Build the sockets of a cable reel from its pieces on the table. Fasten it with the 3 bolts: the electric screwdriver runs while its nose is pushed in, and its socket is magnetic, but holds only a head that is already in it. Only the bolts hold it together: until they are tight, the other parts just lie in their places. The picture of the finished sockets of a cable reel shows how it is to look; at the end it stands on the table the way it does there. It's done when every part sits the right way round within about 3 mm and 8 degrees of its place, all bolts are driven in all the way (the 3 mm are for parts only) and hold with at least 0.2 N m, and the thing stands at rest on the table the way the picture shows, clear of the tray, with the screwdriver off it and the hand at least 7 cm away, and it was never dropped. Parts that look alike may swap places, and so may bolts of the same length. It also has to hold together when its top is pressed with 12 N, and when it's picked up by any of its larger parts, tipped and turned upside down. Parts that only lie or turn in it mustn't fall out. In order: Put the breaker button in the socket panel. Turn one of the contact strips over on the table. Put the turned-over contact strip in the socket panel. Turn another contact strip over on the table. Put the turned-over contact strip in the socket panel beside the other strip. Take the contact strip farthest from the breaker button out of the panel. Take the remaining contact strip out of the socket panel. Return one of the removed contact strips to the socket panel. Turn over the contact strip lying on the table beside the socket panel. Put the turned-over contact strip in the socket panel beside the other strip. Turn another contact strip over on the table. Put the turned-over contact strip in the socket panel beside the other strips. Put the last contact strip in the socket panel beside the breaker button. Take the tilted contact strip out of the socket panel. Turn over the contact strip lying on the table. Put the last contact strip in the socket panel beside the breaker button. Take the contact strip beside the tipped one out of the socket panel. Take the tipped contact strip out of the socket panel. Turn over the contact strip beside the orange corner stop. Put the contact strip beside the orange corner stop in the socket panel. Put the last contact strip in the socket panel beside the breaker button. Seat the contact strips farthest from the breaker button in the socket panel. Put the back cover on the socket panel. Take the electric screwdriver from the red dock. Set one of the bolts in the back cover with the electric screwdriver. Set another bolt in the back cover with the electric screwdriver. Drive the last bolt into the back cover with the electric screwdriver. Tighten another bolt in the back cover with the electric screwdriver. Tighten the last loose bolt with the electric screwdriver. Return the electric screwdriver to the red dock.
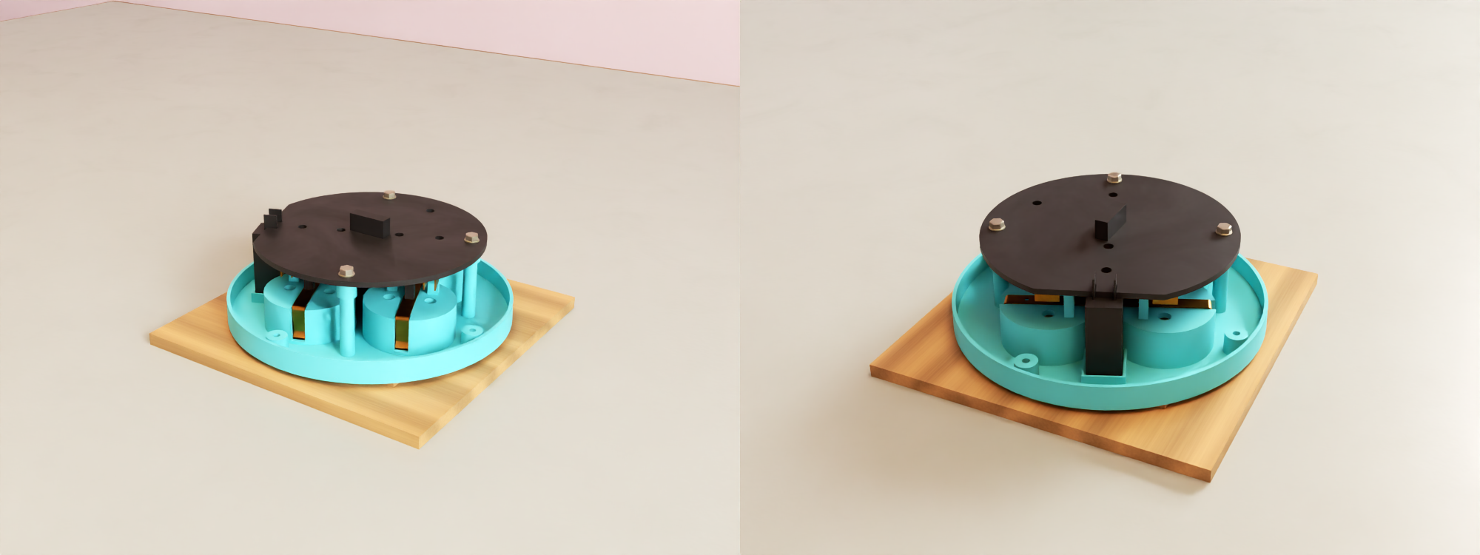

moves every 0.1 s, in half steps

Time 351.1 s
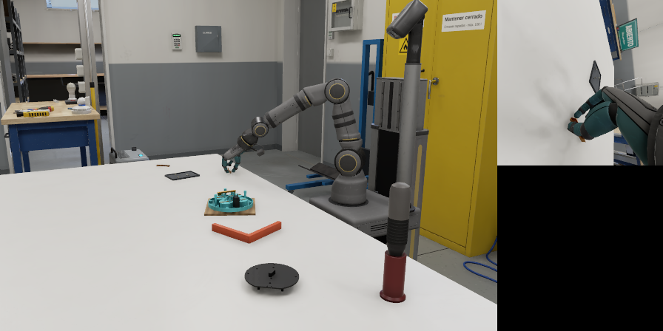C513 R477602685492591541403503476004t513528604i513551605m505537563e576524665

Rt500506498i501493498m500500498
Rt500506499i501493498m500500497
Rt500505499i501494498
Rm500500497
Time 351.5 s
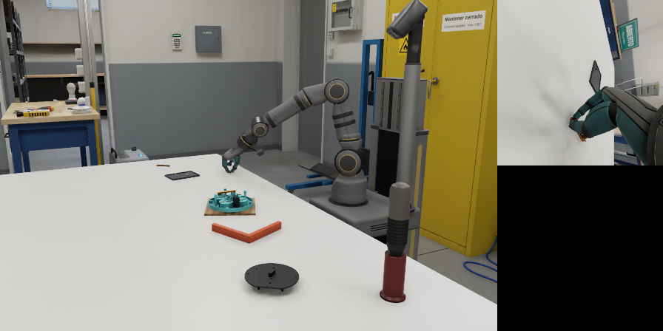C513 R477602685492591541403503476000t513532604i514547604m505537560e576524665

hold
Rt500504499m500500497
hold
Rm500500497
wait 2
Rm500501499
hold
Rt501504499
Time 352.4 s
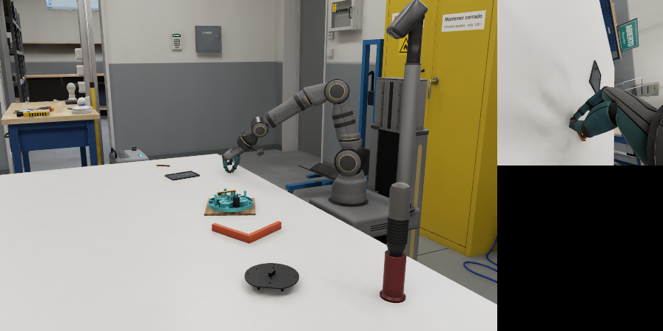C513 R477602685492591541403503476000t513532604i514547604m506538554e576524665

hold
hold
hold
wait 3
R499492503495500498500
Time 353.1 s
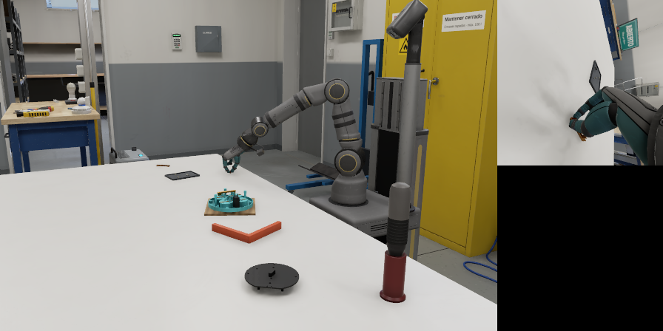C513 R477602685492591541403503476000t513532604i514547604m506538554e576524665

R500482504485500495500
R499466507470502490500
R498452505454500486500
R496446506439498484500
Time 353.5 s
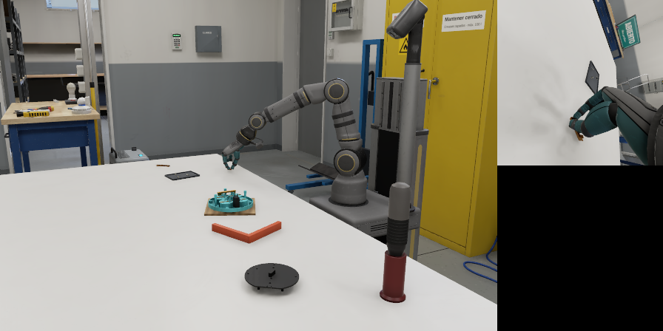C513 R477598685497596529403504476000t513532604i514547604m506538554e576524666

R496446506430498483500
R494456507425498481500
R496468510423498480500
R496482512423498480500
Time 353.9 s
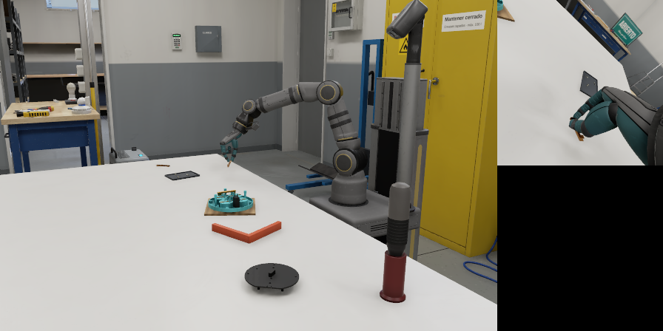C513 R477591685508599489404505473000t513532604i514547604m506538554e570527674

R496492512423500480500
R496498510424500477500
R496500510424500477500
R497502508429500479500
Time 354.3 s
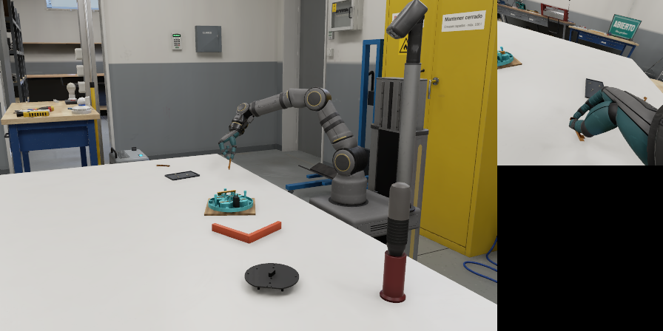C513 R477589685520583448404505471000t513532604i514547604m506538554e561534686

R496506506439500484500
R497510503456500488500
R498514501474500493500
R499514498
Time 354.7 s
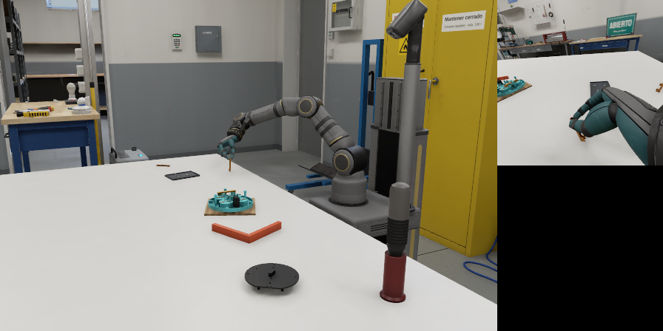C513 R477590685526563427405504469000t513532604i514547604m506538554e556542694

R501512497
R499510503
R498508512t500504498
R496508521
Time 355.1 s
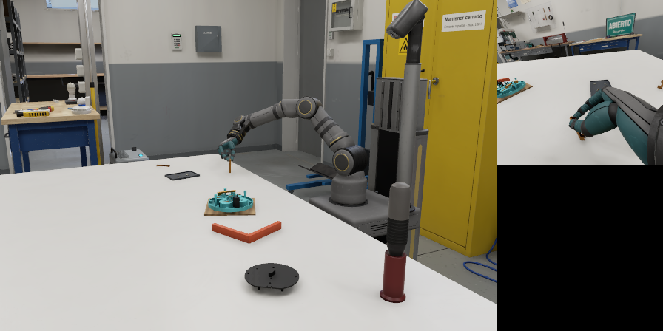C513 R477592686526561426405504469000t514533604i514547604m506538554e556543695

R495504526
R494504528504500500500
R492502529514500503500
R492502529519500505500
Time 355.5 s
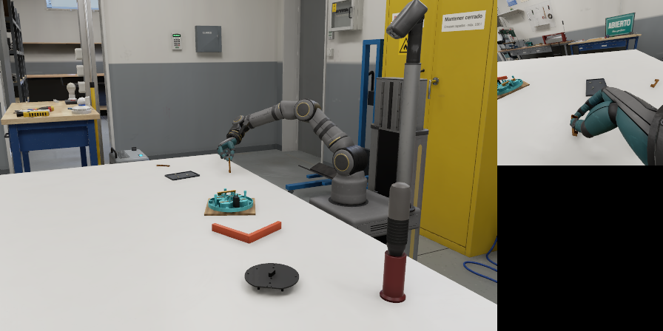C513 R476592690526563427405504470000t513535602i514546604m506538554e554546696

R492502527524500505500t500501500i500498500
R493504525524500505500
R493508520524500505500
R495512519525500507500t500502499
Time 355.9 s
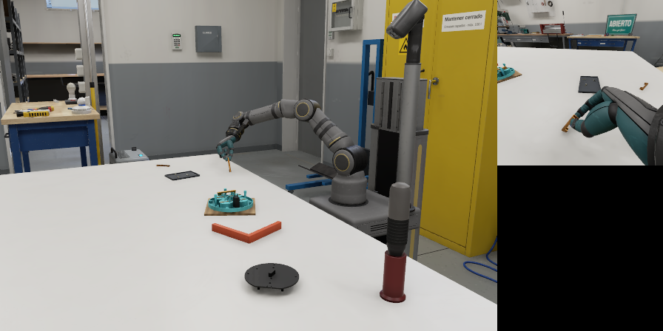C513 R475593695524573436405505470000t513534603i514545604m506538554e554545695

R495516519526500507500i500498499
R496520517526500507500
R495522515526500505500t500502500
R496522512524500505500
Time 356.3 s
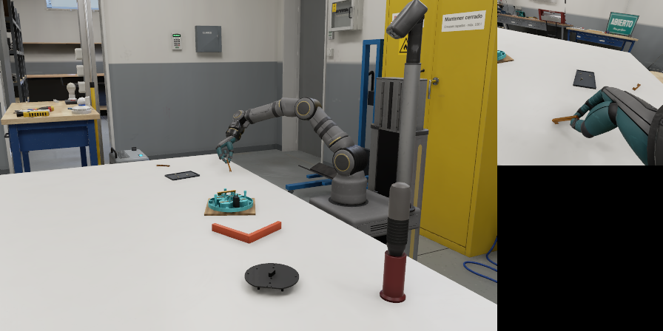C513 R474597699521583448405506471000t513535602i514545604m506538554e555543694

R496524510524500505500
R499524507521502509500
R500522504514504514500
R502518504507506512500
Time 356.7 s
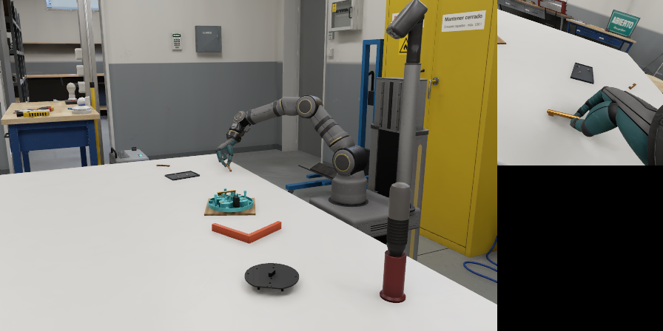C513 R473601701516589458404504472000t513535603i514545604m506538554e556541692

R501512502
Rt500501500i500499500
Rt500499500i500501500
hold
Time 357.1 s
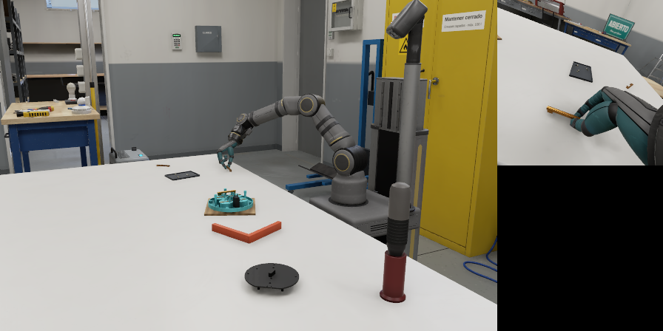C513 R473603701512590458403501474000t513535603i514545604m506538554e558540692

Rt500498500i500502500
R500500500t500498500
Rt500497500i499502500m500500501
Ri499502500m500500502
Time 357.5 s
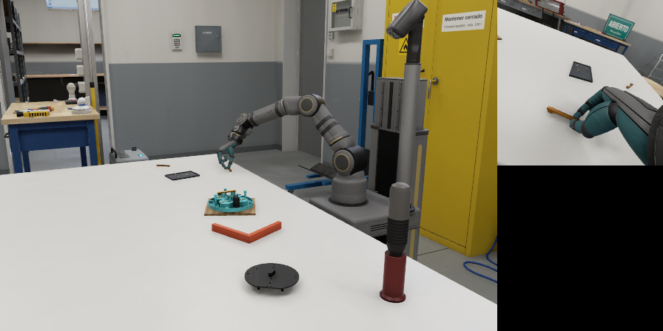C513 R473603701512590458403501474000t513532603i514547604m506538555e558540692

Rt500496501i499503501m500501503
Rt500496501i499503501m500499505
Ri500503501m500498503
Rt500497501m500499503
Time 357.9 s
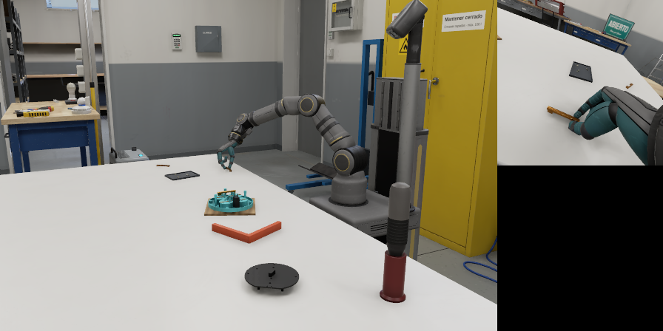C513 R473603701512590458403501474002t513529604i513550605m506536560e558540692

hold
Rt500498501
Ri499501500
Rt499497501
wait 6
Rt499496500
hold
hold
Ri500499500
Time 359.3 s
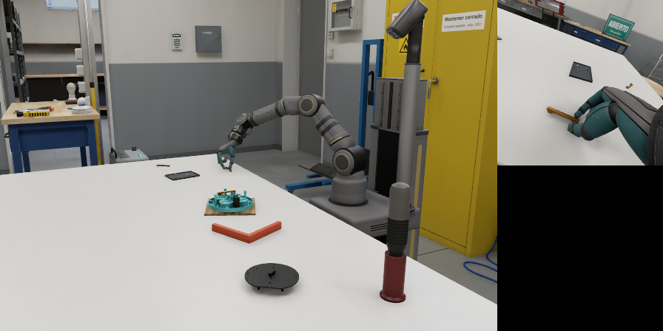C513 R473603701512590458403501474006t513526604i513551605m506537561e558540692

hold
Rt500499500m500500502
Rt501505499i501495499m499500500
Rt501507498i501494498m500500497
Rm500500497
Rt499497501i499504501m500500502
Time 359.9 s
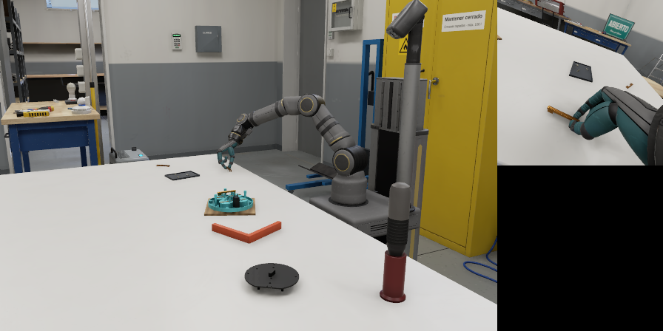C513 R473603701512590458403501474000t513531603i514547604m505537559e558540692

Ri499506502m500499503
Rt499495502i499506502m500500502
Rm500500501
Rt499497501i499504501
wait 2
Rt500497501i500503500
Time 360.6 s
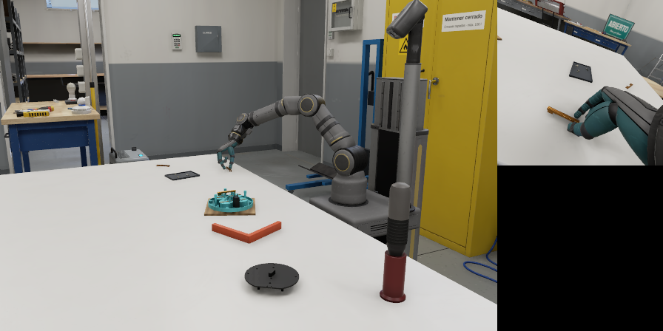C513 R473602701512590458403501474005t513527605i513552606m505536562e558540692

R500500500
hold
Ri499500500
Rt499498500i500498500
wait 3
Rt499499500
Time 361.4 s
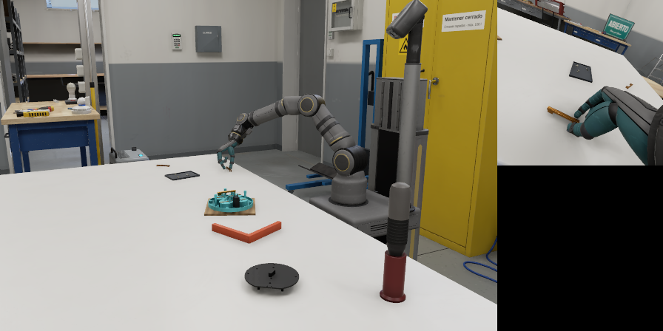C513 R473602701512590458403501474006t513526605i513552606m505537562e558540692

hold
Rt499500499
hold
hold
Rt500501500
hold
hold
hold
Ri500500499
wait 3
Ri500500501
hold
Rt501500500
hold
Ri500499500
R499500498t500501500i500498499
Rt500504499i501494498m500500499
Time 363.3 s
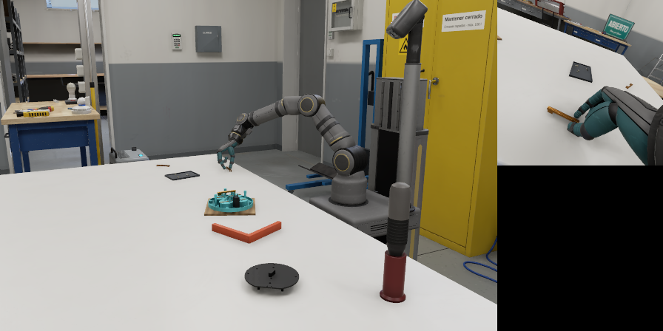C513 R473603701512590458403501474004t513527604i513551605m505537562e558540692

Rt500506499i501493498m500500497
Rt500505499
Rm500500497
Rt500503499i500497499m500500497
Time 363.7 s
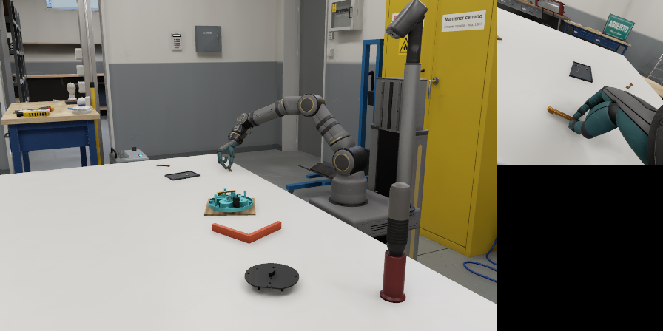C513 R473603701512590458403501474000t513531604i514546604m505537559e558540692

Rt500504499
Rm500500497
hold
Ri501496499m500500498
Rm500501498
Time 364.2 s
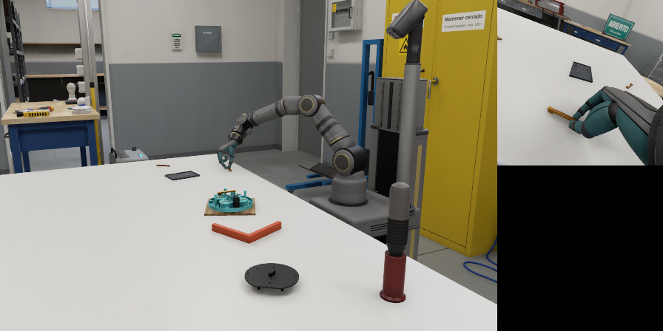C513 R473603701512590458403501474000t513531604i514546604m506537556e558540692

hold
hold
Rt501504499
hold
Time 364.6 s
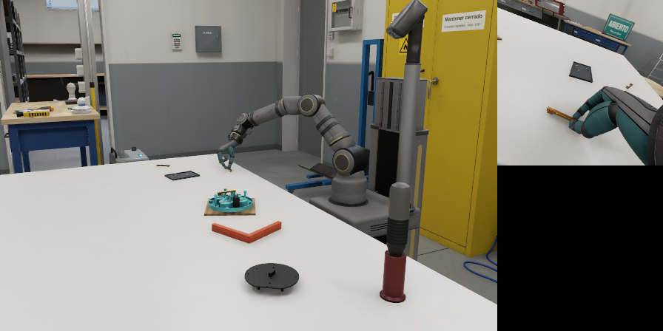C513 R473603701512590458403501474000t513531604i514546604m506538554e558540692

hold
hold
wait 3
R499496498
R500484500
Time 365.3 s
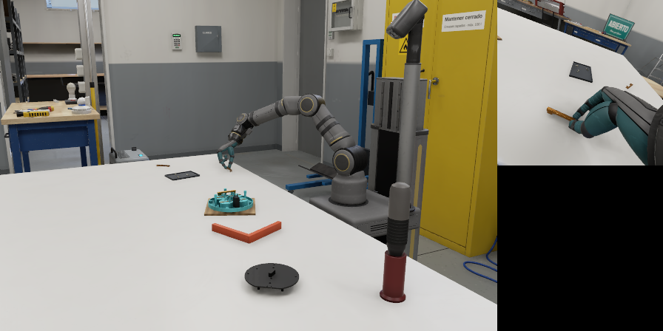C513 R473602701512590458403501474000t513531604i514546604m506538554e558540692

R500466500
R501444502
R501426502
R501420502
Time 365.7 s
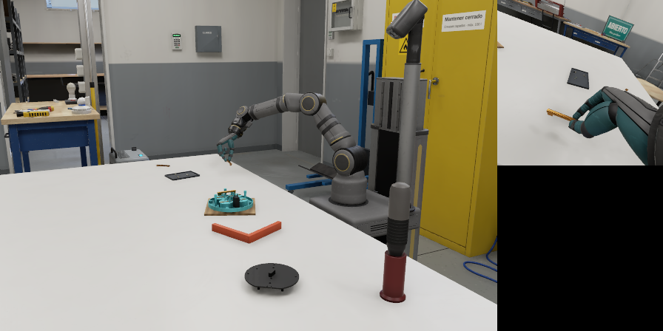C513 R473593701512590458403501474000t513531604i514546604m506538554e559538690

R500420500
R499434498
R500450496
hold
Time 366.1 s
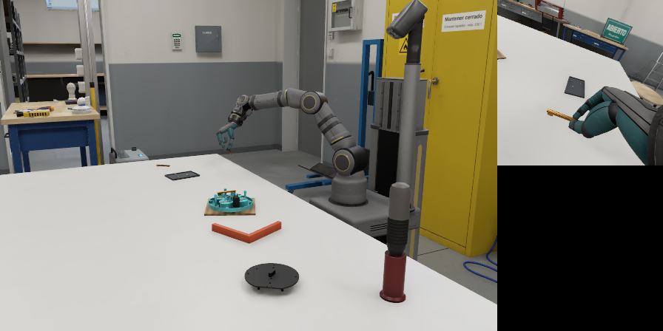C513 R474583701512590459403501474000t513531604i514546604m506538554e559537689

R501486497
hold
hold
hold
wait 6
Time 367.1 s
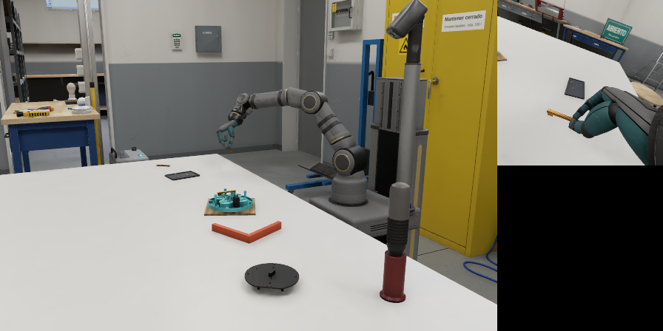C513 R474582701512590458403501474000t513531604i514546604m506538554e560537689

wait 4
Rt501504499
hold
hold
hold
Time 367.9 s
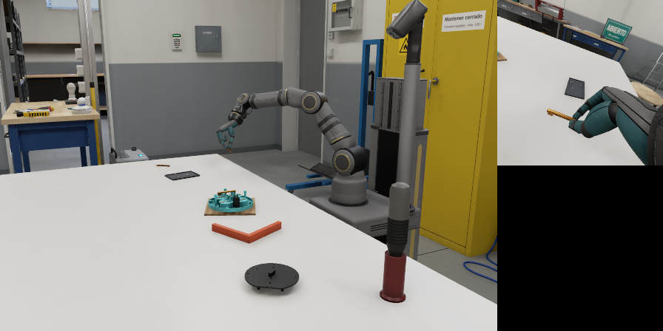C513 R474582701512590458403501474000t513531604i514546604m506538554e560537689

Ri500496499
hold
hold
Ri501495499
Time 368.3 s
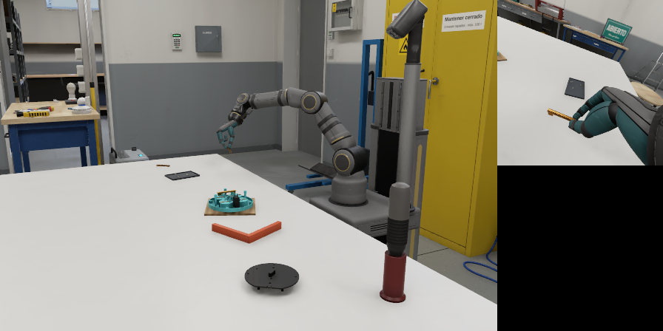C513 R474582701512590458403501474000t513531604i514546605m506538554e560537689

Rt501505499
Ri501495498
Ri501494498
Rt500506498
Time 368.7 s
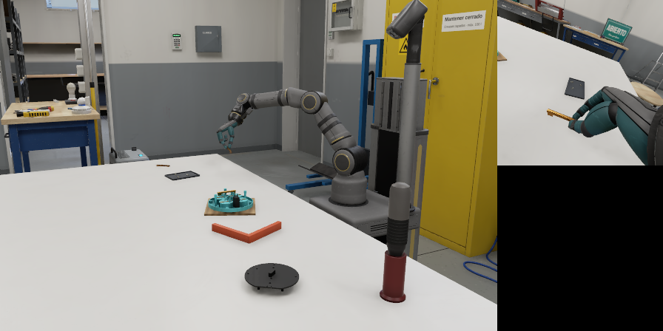C513 R474582701512590458403501474000t514531604i514545605m506538554e560537689

hold
hold
hold
hold
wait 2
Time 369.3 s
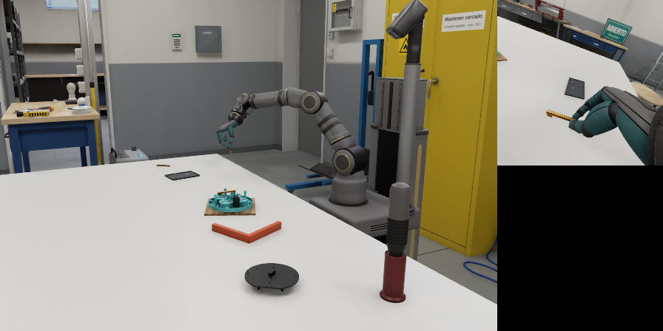C513 R474582701512590458403501474000t513531604i514545605m506538554e560537689

B500502500
B501508500
B502517500
B504527500
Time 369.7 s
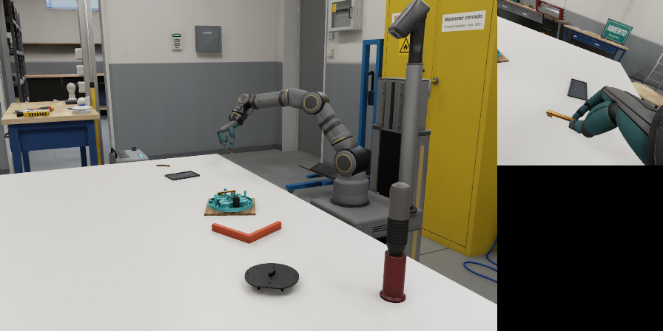C513 R475582697512590458403501474000t513531604i514545605m506538554e561537686

B505535499
Rt501505499 B506543499
B506551499
B507558499
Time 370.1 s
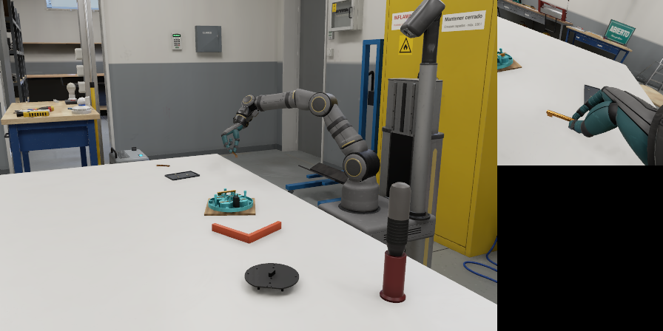C513 R480582679512590458403501474000t513531604i514545605m506538554e565537669

Rt501506498 B508563499
B509566499
B510569499
B510572499
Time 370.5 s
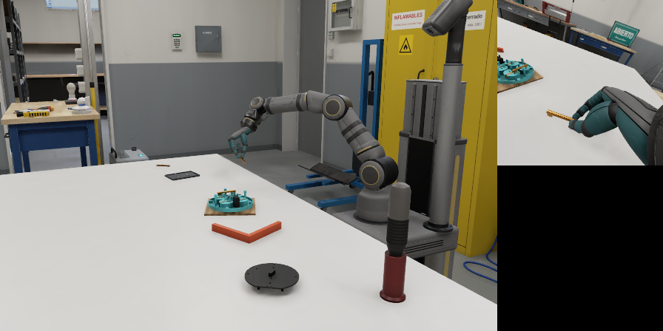C513 R488582652512590458403501475000t513531604i514545605m506538554e573537643

B510573499
B509572499
B509569499
B509566499
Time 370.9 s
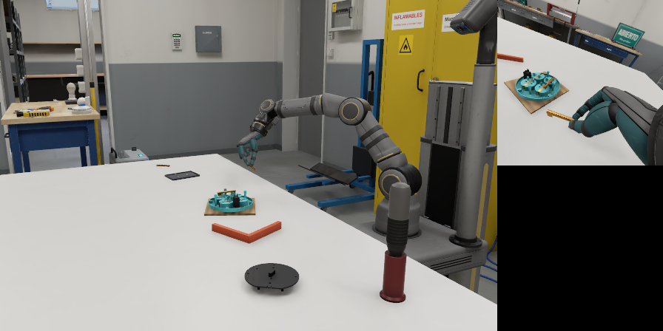C513 R497581623512590458403501475000t513531604i514545605m506538554e581537614

B508562499
B507557499
R498500501 B507550500
B506543500
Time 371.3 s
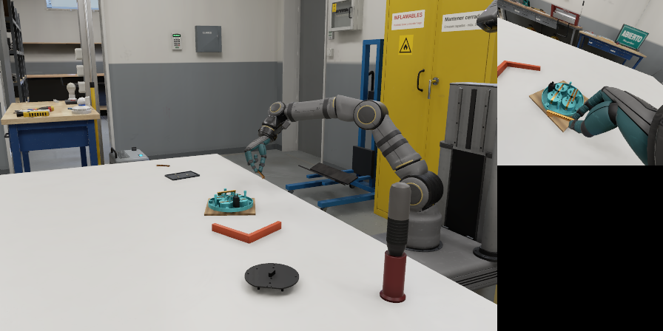C513 R503581601512590458403501475000t513531604i514545605m506538554e588537590

B505535499
B503526499
B502517500
hold
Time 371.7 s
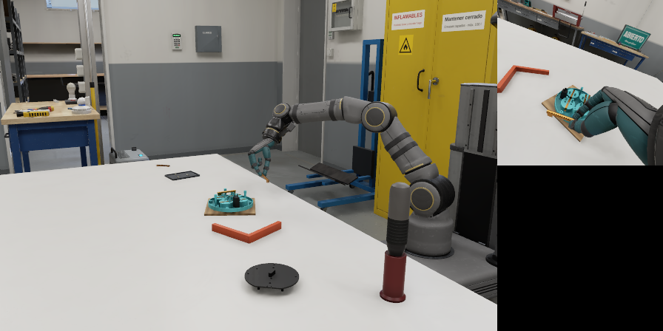C513 R505582592512590458403501475000t513531604i514545605m506538554e591537579

hold
hold
hold
hold
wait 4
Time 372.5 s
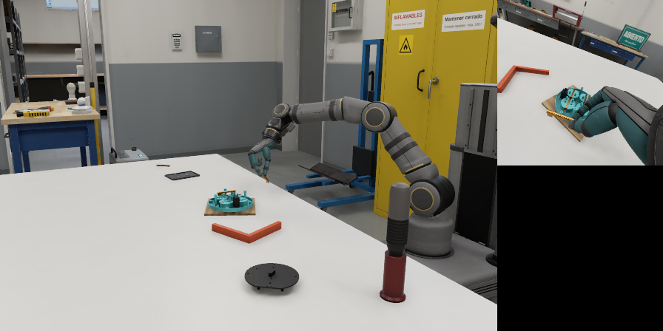C513 R505582592512590458403501475000t513531604i514545605m506538554e591537579

hold
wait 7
R497500499500506500500
R490500497502518499500
R483500494502534499500
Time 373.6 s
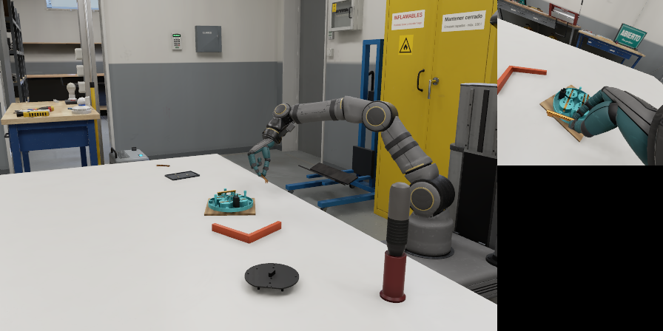C513 R504582592510590458402502481000t513531604i514545605m506538554e592536578

R475502491504550500500
R471502492504560500500
R470500490506564500500
R468500491504566500500
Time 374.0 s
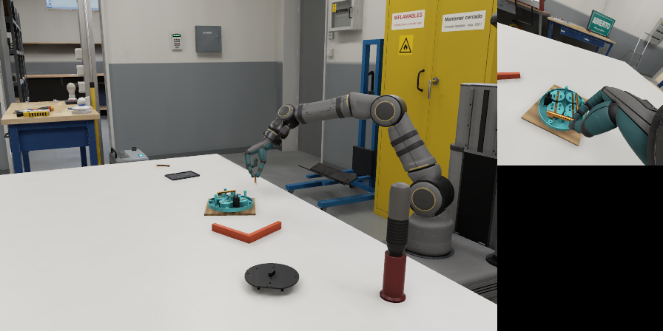C513 R499582591496591459401502514000t513531604i514545605m506538554e595531572

R468500489506566500500
R468502491506566500500
R468502489506566500500t501505499
R468502489507566501500
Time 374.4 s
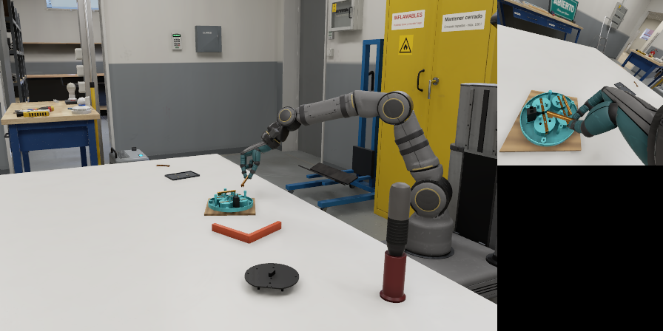C513 R494583590482592466413502550000t513531604i514545605m506538554e597528564

R467502488507566501500
R467500488507566501500
R467500488506566500500
R468502489506566500500
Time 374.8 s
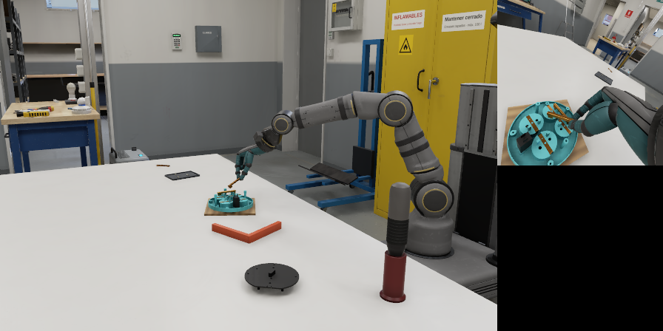C513 R488583588471593478438500578000t514531605i514545605m506538554e595528557

R470512490506564500500
R477516492507556501500
R485520495505540502500t501506498i501493498
R493516499504524500500
